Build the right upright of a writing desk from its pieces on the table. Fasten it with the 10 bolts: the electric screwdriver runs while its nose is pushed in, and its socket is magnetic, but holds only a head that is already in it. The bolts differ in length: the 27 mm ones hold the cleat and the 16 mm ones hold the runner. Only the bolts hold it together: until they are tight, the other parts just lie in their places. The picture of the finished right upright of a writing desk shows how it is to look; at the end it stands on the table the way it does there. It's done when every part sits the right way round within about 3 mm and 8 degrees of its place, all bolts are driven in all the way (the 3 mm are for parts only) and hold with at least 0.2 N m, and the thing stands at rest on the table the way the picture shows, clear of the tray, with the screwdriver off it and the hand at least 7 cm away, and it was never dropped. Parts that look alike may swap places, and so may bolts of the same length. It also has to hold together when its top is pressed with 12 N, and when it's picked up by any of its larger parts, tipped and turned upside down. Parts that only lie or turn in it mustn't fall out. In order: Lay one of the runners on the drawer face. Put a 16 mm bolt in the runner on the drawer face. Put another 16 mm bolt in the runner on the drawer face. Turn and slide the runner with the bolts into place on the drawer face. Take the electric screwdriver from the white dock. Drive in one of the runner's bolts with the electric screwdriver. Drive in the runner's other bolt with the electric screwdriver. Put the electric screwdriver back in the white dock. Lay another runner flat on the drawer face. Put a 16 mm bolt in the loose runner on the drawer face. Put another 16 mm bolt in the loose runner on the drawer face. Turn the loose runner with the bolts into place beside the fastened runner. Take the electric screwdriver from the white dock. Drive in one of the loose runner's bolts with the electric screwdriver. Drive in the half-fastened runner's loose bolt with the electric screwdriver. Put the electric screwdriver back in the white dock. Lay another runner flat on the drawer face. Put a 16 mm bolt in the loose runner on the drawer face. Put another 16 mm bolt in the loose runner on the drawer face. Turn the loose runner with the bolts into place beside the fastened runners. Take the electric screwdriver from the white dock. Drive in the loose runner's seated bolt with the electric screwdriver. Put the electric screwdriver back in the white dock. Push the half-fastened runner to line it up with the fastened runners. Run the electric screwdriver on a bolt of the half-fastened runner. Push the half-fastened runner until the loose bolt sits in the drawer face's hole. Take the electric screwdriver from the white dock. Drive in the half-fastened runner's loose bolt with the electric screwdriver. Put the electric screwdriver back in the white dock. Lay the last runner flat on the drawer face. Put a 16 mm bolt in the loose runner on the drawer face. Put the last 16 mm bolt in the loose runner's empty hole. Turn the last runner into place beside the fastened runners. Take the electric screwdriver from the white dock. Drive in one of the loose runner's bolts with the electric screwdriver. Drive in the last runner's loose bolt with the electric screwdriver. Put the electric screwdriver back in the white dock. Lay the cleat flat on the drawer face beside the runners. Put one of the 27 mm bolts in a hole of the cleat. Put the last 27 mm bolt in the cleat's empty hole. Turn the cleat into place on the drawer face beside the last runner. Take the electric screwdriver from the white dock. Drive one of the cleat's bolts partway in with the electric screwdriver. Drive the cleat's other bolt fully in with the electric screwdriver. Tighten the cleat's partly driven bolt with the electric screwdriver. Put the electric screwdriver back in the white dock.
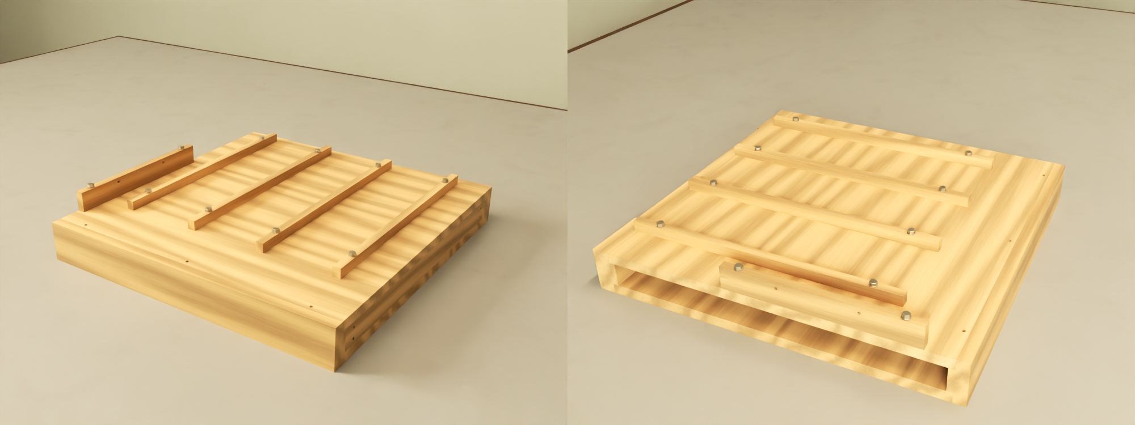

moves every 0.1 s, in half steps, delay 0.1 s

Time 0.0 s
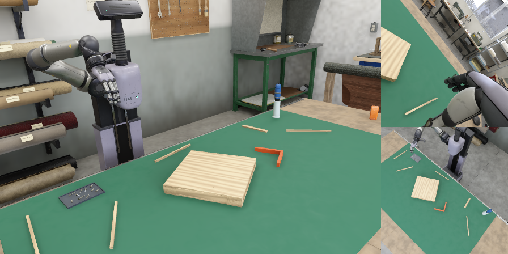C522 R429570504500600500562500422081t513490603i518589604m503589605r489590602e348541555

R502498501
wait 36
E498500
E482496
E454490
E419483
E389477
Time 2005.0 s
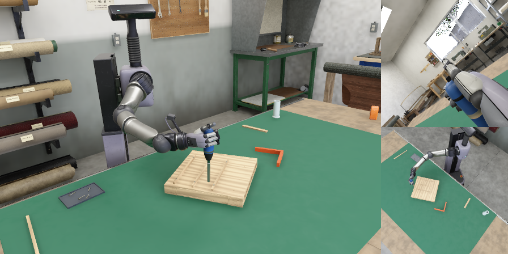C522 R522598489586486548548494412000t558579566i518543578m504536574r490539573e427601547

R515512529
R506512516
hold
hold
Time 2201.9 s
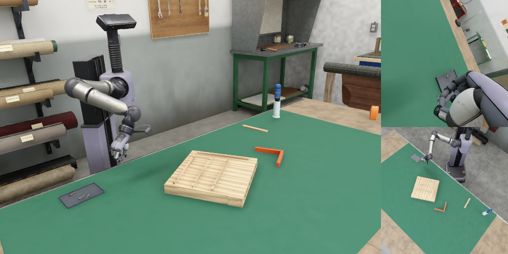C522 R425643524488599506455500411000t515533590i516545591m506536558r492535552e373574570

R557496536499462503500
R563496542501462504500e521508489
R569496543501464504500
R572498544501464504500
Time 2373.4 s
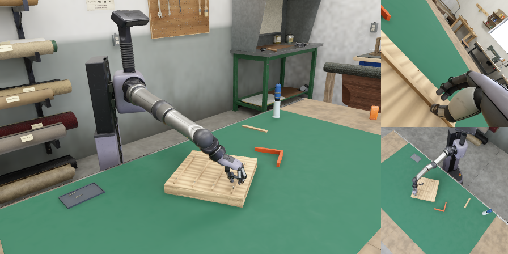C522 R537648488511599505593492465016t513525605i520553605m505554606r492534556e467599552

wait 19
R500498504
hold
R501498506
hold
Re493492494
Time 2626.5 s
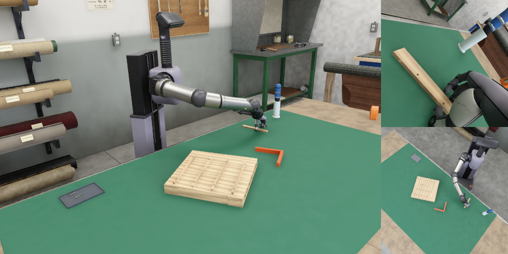C522 R592665644500600500566500575017t513518591i514560592m505536562r492534555e508604611

R499502503
R499504503
hold
R499504503
Rt501501500
Rt500503499i500497499r500500499
Rt501506499i501495499m500500498r500500497
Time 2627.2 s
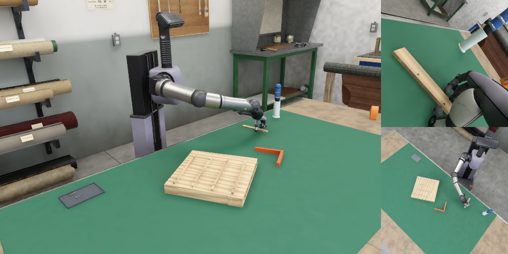C522 R592665644500600500566500575017t514518591i514560591m505536562r492534555e508604611

Ri501494499m500500497
Rt501505499
Ri500497499m500500497r500500498
Rt500504500i500497500r500500498
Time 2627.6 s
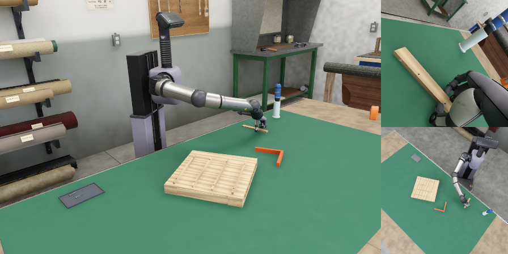C522 R592666644500600500566500575010t514523589i515555590m505536559r492534552e508605611

R499502503m500500497r500500498
Ri500497500r500500498
Rm500500497r500500498
Rt501504499i501496499r500501498
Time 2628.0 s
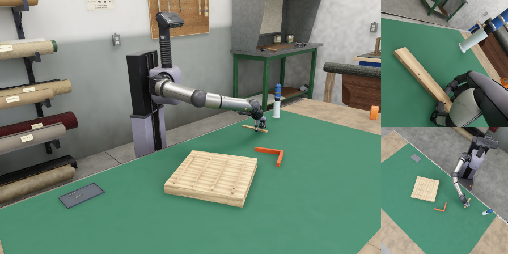C522 R592666644500600500566500575008t514525590i515554590m505536556r492534550e508605611

hold
R498502501m500501498r500501499
Rr500501499
Rt500505499i500495499
Rr500501499
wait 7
Re521428520
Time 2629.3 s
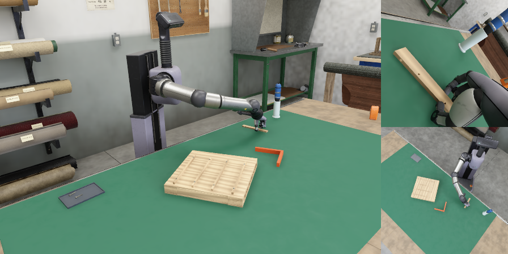C522 R592666644500600500566500575008t514525590i515554591m505537553r492536547e508604611

hold
hold
R502502495t501505498
hold
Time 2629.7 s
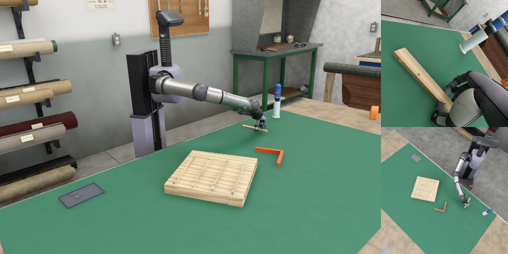C522 R591665644500600500566500575008t514525590i515553591m505537553r492536547e510596613

hold
hold
hold
hold
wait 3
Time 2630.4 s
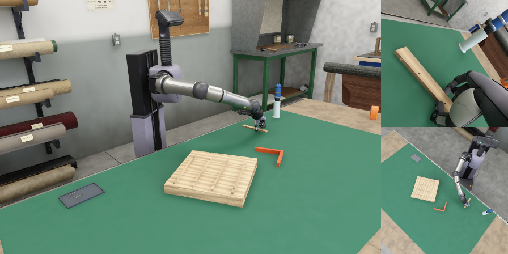C522 R592666644500600500566500575008t515525590i515553591m505537553r492536547e510595614

hold
hold
hold
hold
hold
hold
hold
hold
hold
hold
hold
hold
hold
hold
Ri501495498
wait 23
R500502500t499505498
Re496514495
hold
R500486500
R500460500t500505499
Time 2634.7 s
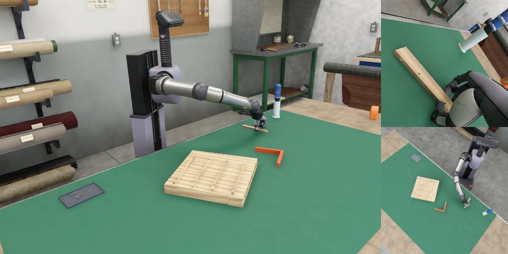C522 R592666644500600500566500575008t514525590i515553591m505537553r492536547e510596613

R502426499
R500400500
R495390498500502500500
R491394495500508500500e477440479
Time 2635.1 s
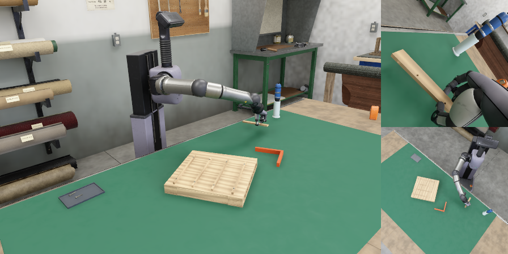C522 R592655643500600500566500575007t514525590i515553591m505537553r492536547e509592612

R483416489500520500500
R475446480498532501500
R466474475498542501500
R463488472499546503500
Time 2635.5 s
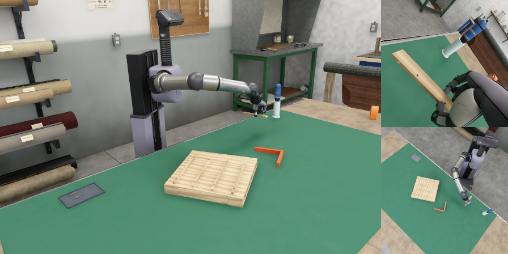C522 R590643641500600499574501567007t514525590i515553591m505537553r492536547e505582608

R460494470501550502500
R460496470501550502500
R459498471501550502500
R460498470498550501500
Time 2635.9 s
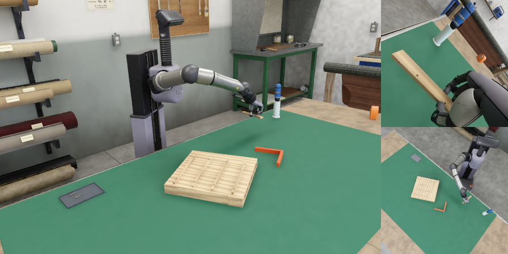C522 R584642636499600499589502545007t514525590i515553591m505537553r492536547e499572605

R460498469499550503500
R460496469499550503500e483418545
R461496466501550502500
R458498465501552502500
